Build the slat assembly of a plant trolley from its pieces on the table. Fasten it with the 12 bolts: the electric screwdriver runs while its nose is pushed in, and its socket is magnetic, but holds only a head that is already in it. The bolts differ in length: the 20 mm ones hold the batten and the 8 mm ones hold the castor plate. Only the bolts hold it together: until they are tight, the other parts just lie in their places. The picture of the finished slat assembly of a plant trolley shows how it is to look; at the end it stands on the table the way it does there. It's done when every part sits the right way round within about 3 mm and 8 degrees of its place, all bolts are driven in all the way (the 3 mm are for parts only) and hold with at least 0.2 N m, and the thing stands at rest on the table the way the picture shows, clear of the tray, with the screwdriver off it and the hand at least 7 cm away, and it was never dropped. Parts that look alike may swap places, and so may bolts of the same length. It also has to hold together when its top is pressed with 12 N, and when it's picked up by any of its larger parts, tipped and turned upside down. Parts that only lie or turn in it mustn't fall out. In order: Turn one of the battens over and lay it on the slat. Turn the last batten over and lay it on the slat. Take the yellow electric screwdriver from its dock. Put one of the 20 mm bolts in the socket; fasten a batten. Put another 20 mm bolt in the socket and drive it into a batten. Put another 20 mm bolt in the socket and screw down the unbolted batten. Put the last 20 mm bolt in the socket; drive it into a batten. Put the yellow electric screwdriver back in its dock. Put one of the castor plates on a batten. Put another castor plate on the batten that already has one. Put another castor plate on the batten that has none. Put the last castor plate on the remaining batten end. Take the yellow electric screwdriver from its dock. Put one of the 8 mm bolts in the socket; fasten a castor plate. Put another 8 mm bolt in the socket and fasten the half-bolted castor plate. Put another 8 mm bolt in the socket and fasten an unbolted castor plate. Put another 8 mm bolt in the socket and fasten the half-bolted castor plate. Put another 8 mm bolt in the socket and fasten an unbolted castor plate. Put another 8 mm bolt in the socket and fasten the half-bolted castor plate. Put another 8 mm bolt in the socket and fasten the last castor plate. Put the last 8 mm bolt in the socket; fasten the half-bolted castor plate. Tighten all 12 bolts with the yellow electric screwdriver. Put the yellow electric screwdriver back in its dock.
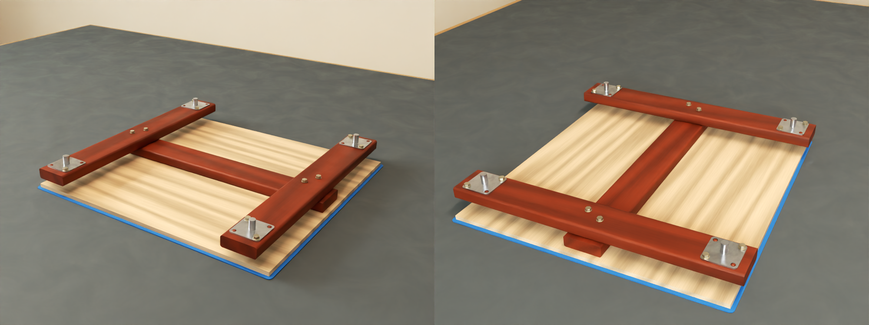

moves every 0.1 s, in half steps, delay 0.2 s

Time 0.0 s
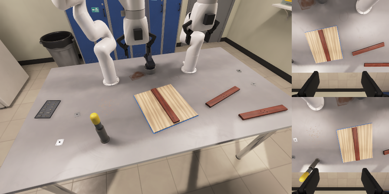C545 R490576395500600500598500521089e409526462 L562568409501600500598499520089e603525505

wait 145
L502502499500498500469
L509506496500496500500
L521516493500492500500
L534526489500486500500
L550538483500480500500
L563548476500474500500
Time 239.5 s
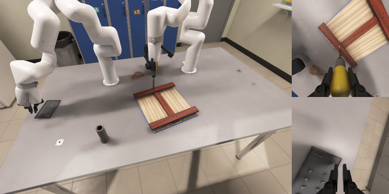C545 R332650376480595475418469451011e421534422 L512611424500600500473500404035e588523494

R487494501527452522500
R484494504530454521500 L499500502
R489496501530454519500 L498502501
R486494505531456517500e518512480 L498504501
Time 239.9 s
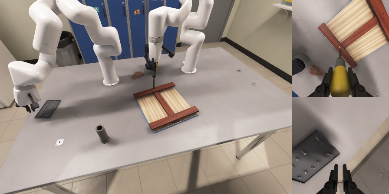C545 R329649377470594485448470420011e424535419 L513611424499600500473500404035e589523495

R487496503531456515500 L500510500
R490500499530460512500 L502514501
R489504503526466511500 L501514502
R494510500519474507500 L501514502
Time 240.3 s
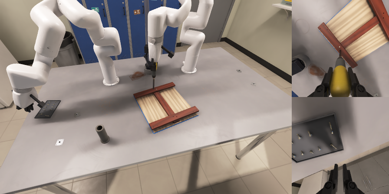C545 R326648378462592495481487403011e427537415 L512611425500600500473500404035e589523495

R495516503513484504500
R498516501508492502500
R498512501
R500508500 L502512501
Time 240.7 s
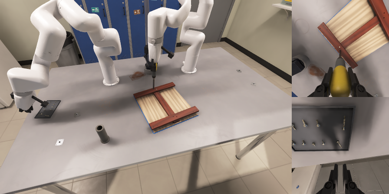C545 R325650378458591501498500400011e428540412 L512612425500600500473500404035e589523494

hold
hold
hold
R500500500
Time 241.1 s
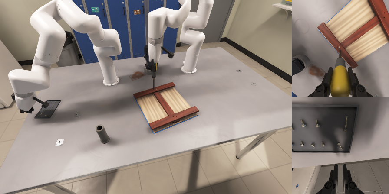C545 R325651378458591501499501400011e427541411 L512612425500600500473500404035e588523494

hold
L504512501
hold
L501512502
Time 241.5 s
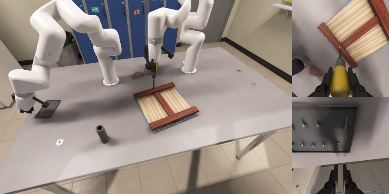C545 R325652378458591501499501400011e427541411 L512612425500600500473500404035e588523494

hold
hold
hold
L502514501
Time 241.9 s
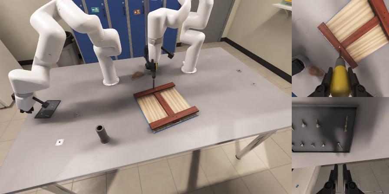C545 R325651378458591501499501400011e427541411 L512612425500600500473500404035e588523494

hold
hold
hold
hold
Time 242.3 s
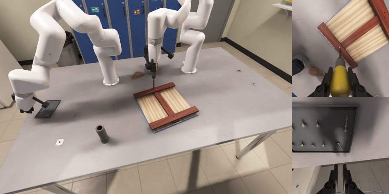C545 R325651378458591501499501400011e427541411 L512612424500600500473500404035e588523494

hold
hold
hold
hold
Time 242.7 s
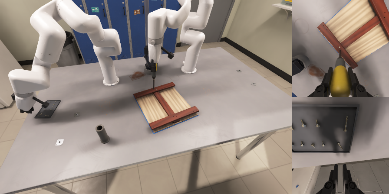C545 R325651378458591501499501400011e427541411 L512613424500600500473500404035e588523494

hold
hold
L501512502
hold
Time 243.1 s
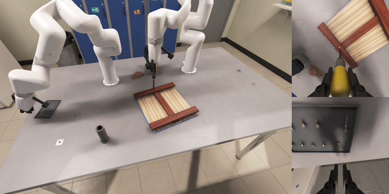C545 R325651378458591501499501400011e427541411 L512613425500600500473500404035e588523494

hold
L502512501
hold
hold
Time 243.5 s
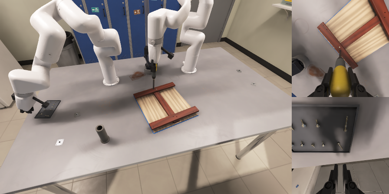C545 R325651378458591501499501400011e427541411 L512613425500600500473500404035e588523494

hold
L501512502
hold
L502512501
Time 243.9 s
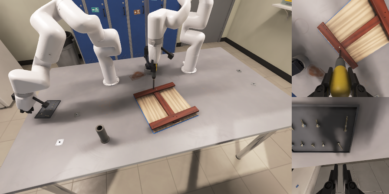C545 R325651378458591501499501400011e427541411 L512613424500600500473500404035e588523494

hold
L504512501
hold
hold
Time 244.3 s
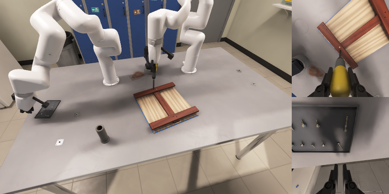C545 R325651378458591501499501400011e427541411 L512613424500600500473500404035e588523494

L502512501
hold
hold
hold
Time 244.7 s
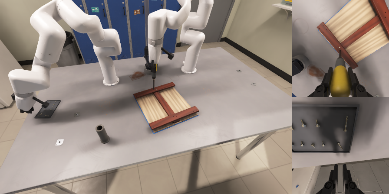C545 R325651378458591501499501400011e427541411 L512613424500600500473500404035e588523494

hold
hold
hold
hold
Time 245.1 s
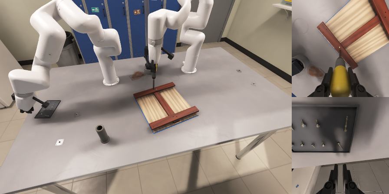C545 R325651378458591501499501400011e427541411 L512613424500600500473500404035e588523494

hold
hold
hold
hold
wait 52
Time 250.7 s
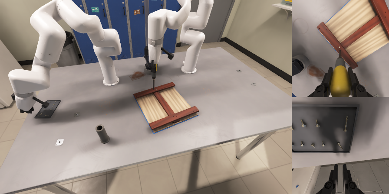C545 R325651378458591501499501400011e427541411 L512613424500600500473500404035e588523494

hold
hold
hold
hold
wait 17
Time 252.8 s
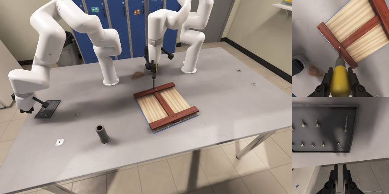C545 R325651378458591501499501400011e427541411 L512613424500600500473500404035e588523494

hold
hold
hold
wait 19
R506504500500498500500
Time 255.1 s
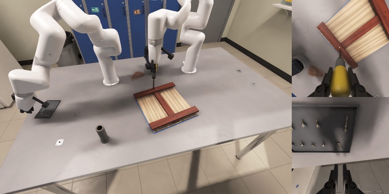C545 R325651378458591501499501400011e427541411 L512613424500600500473500404035e588523494

R515510500500494500500 L501508502
R525518499500492500500 L502504501
R532522496499490502500 L502500501
R530522498499490502500 L502494501
